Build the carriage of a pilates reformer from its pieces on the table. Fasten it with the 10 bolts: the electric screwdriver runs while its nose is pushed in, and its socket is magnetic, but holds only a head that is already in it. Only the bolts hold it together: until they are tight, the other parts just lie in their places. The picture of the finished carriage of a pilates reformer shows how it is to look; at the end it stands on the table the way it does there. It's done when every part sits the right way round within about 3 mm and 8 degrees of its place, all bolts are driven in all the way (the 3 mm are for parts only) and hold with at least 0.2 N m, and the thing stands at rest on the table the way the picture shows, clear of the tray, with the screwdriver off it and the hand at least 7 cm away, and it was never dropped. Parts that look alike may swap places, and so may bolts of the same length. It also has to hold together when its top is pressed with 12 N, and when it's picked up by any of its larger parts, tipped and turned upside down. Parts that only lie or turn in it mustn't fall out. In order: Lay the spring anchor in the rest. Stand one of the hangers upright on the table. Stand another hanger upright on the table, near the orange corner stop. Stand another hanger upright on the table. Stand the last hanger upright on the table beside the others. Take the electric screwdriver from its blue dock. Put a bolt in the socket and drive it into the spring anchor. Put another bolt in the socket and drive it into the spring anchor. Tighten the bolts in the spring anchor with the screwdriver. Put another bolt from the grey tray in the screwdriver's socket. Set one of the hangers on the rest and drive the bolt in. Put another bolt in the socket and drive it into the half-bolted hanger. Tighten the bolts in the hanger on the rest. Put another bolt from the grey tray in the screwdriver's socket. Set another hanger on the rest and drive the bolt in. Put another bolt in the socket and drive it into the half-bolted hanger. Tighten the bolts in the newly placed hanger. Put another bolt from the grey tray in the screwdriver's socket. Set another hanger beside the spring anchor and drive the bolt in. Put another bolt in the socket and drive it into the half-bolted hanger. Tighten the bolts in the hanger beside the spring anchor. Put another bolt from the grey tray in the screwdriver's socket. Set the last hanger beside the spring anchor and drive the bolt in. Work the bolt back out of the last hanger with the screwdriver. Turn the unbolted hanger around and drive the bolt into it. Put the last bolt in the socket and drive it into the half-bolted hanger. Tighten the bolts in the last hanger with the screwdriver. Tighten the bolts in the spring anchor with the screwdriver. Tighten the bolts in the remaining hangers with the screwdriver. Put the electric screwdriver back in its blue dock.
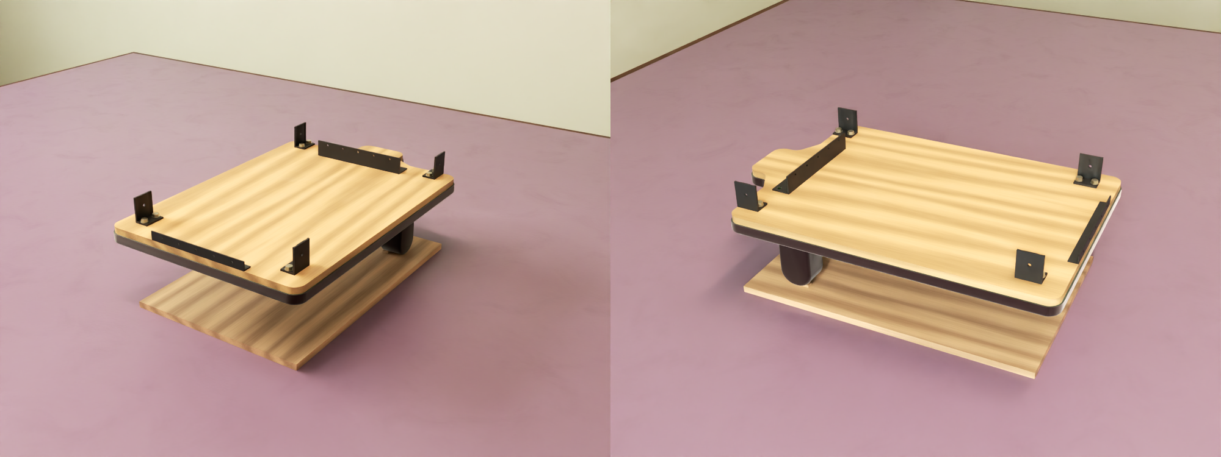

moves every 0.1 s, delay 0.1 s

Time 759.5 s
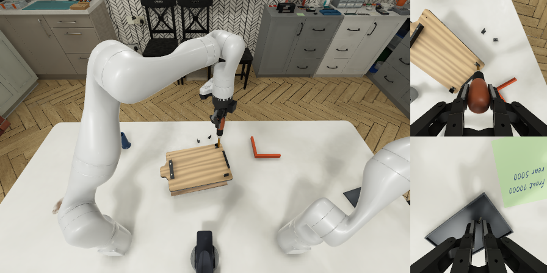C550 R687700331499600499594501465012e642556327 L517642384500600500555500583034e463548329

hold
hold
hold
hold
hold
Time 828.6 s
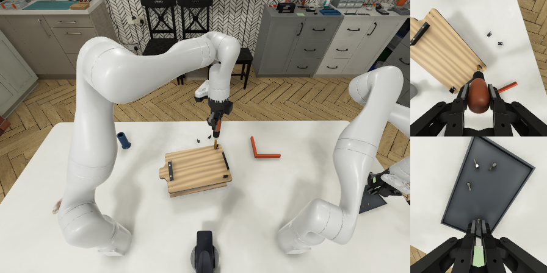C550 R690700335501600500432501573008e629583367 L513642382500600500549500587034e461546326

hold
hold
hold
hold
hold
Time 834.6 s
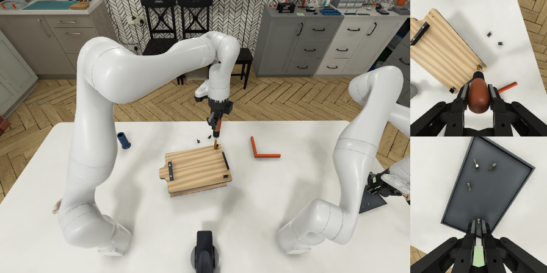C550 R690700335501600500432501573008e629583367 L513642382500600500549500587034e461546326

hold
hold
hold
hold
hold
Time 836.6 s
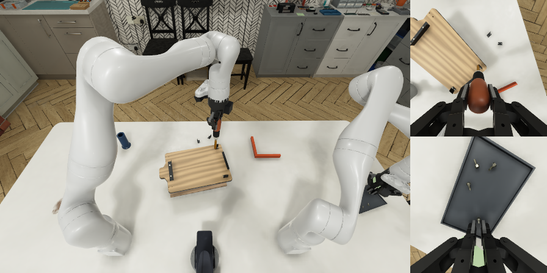C550 R690700335501600500432501573008e629583367 L513642382500600500549500587034e461546326

hold
hold
hold
hold
hold
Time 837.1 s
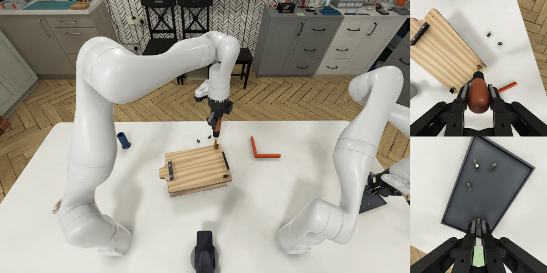C550 R690700335501600500432501573008e629583367 L513642382500600500549500587034e461546326

hold
hold
hold
hold
hold
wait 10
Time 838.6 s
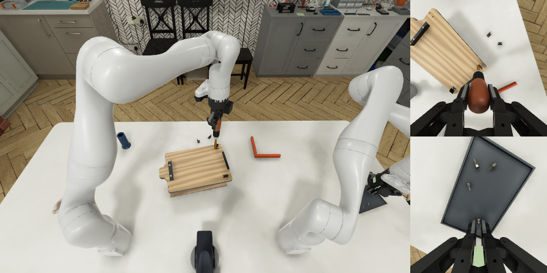C550 R690700335501600500432501573008e629583367 L513642382500600500549500587034e461546326

hold
hold
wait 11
R500501500500500500495
L500500500500498500500
L500499500500496500500
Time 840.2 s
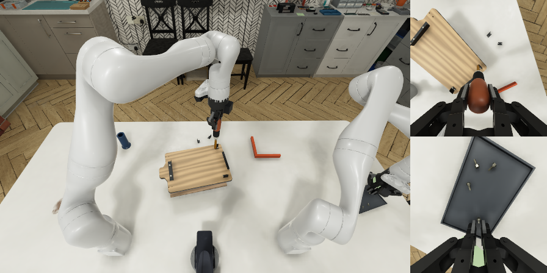C550 R690700335501600500432501573005e629583367 L513642382500600500549500587034e461546326

L500498500500495500500
L500497500
L500496500500502500500
R500498500 L500495500
R500493499 L500494500500498500500
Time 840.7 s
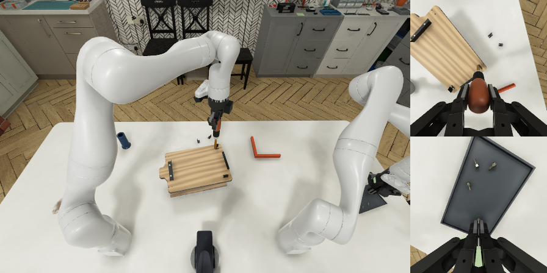C550 R690700335501600500432501573002e629583367 L513642382500600500545500589034e461546325

R500489500e496496500 L500496500500496500500
R500489501
R500493501
hold
hold
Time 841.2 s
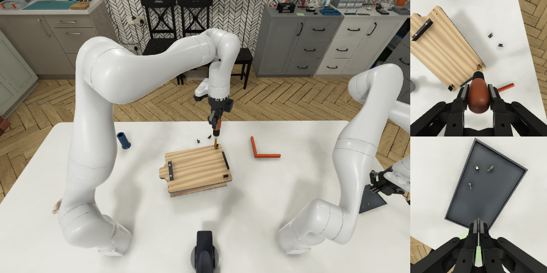C550 R690696335501600500432501573002e627582367 L513640382500600500543500590034e461546325

hold
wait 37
L501499500
L505499500
L509500500
L509501501
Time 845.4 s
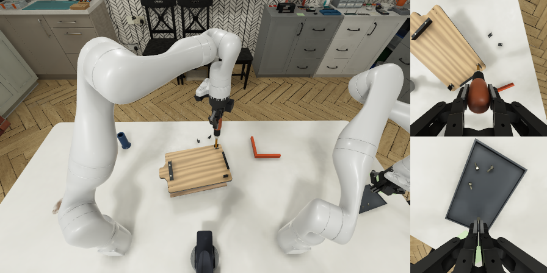C550 R690696335501600500432501573002e627582367 L515640382500600500543500590034e461546325

L506502502
hold
L501501501
L500501501
hold
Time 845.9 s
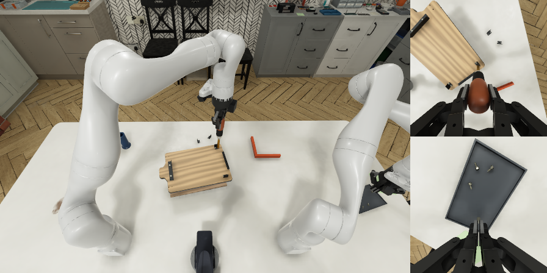C550 R690696335501600500432501573002e627582367 L517641382500600500543500590034e463548326

L499501500
hold
hold
hold
L500501500
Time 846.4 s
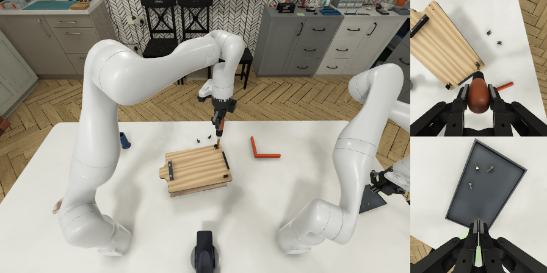C550 R690696335501600500432501573002e627582367 L517641382500600500543500590034e463547326

L500502500
L500506500
L500509500
hold
L500503500
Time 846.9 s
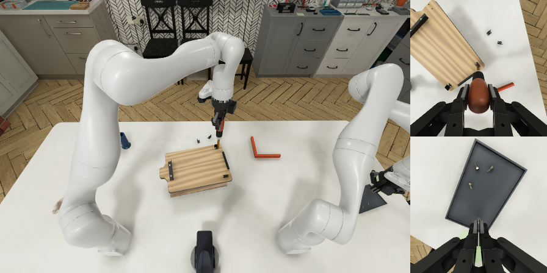C550 R690696335501600500432501573002e627582367 L517643382500600500543500590034e463548327

L500501500
L500498500
L500497501
L500497500
hold
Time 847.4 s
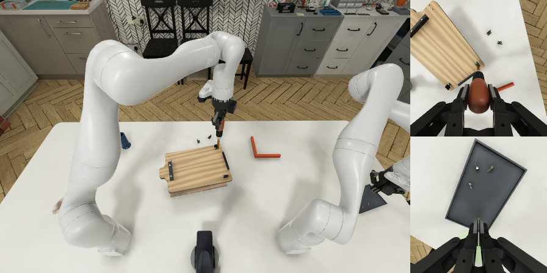C550 R690696335501600500432501573002e627582367 L517642382500600500543500590034e463548327

L500498500
hold
hold
hold
hold
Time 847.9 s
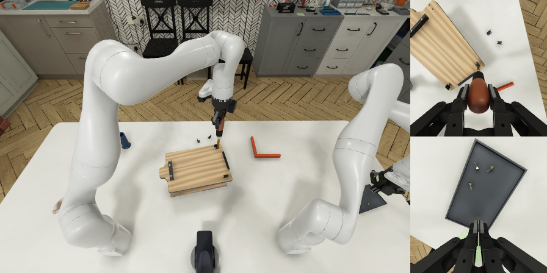C550 R690696335501600500432501573002e627582367 L517642382500600500543500590034e463548327

hold
hold
hold
hold
hold
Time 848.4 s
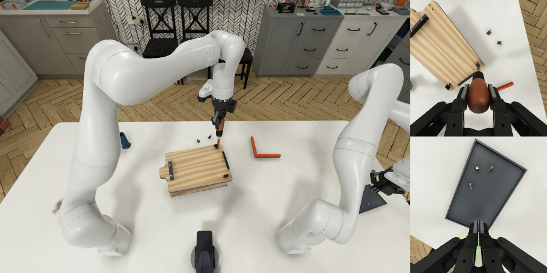C550 R690696335501600500432501573002e627582367 L517642382500600500543500590034e463548326

hold
hold
hold
hold
hold
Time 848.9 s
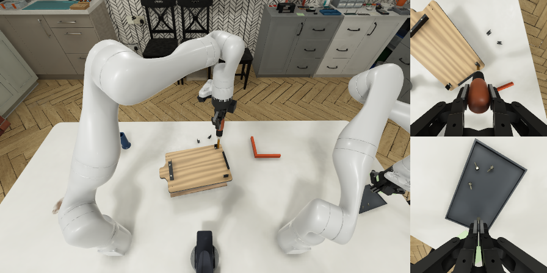C550 R690696335501600500432501573002e627582367 L517642382500600500543499590034e463548326

hold
hold
hold
hold
hold
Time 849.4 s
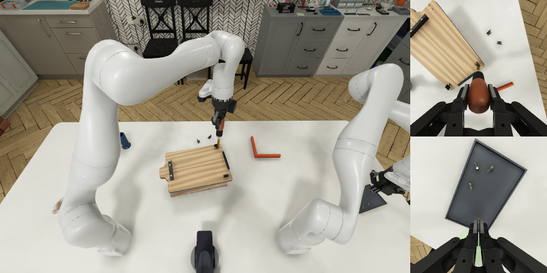C550 R690696335501600500432501573002e627582367 L517642382500600501543499590034e463548326

hold
hold
L500502500
L500506500
L500508500
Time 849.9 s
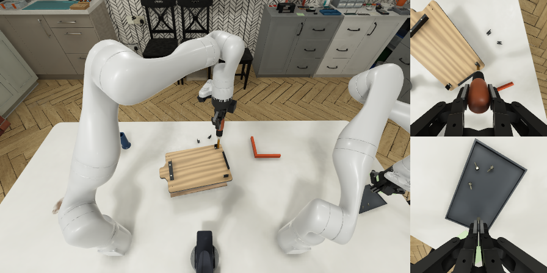C550 R690696335501600500432501573002e627582367 L517642382500600500543499590034e463548326

hold
L500503500
L500500500
L500498500
L500497500
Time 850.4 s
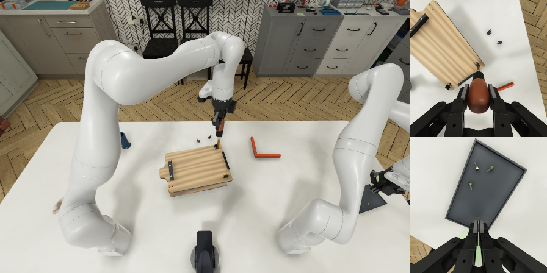C550 R690696335501600500432501573002e627582367 L517642382500600500543500590034e463548327

L500497500
hold
hold
hold
hold
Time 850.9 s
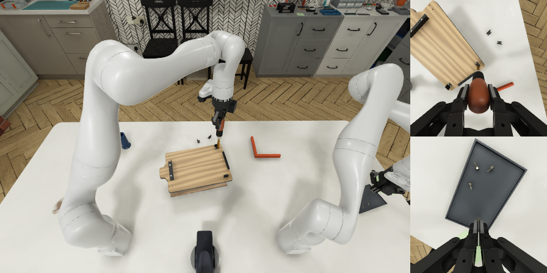C550 R690696335501600500432501573002e627582367 L517642382500600500543500590034e463548327

hold
hold
hold
hold
hold
